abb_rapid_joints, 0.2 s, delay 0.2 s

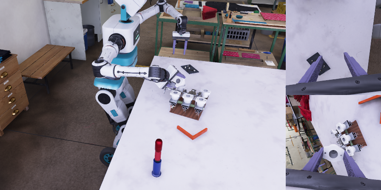R joints 69 90 -61 84 142 -73 42, 477 -414 307, 44 72 -53, -58 -23 -79, 63. L joints 115 47 -112 106 -74 83 -28, 442 223 202, -1 0 -100, -99 -12 1, 72. Torso joints 339. Base. Camera 501 -1699 1041, -15 82 -55, 98 19 2
T_ROB_R: MoveAbsJ [68.7,90.0,-61.2,84.2,142.4,-72.8,42.5], vmax, fine, tool0;
T_ROB_R: g_MoveTo 63.1;
T_ROB_L: MoveAbsJ [115.4,47.1,-111.9,106.2,-74.0,82.8,-28.1], vmax, fine, tool0;
T_ROB_L: g_MoveTo 72.1;
Set_torso [338.7];
Set_base [0.0,0.0,0.0];

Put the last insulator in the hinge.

T_ROB_R: MoveAbsJ [77.1,72.0,-59.8,82.9,116.2,-77.4,76.3], vmax, fine, tool0;
T_ROB_R: g_MoveTo 53.1;
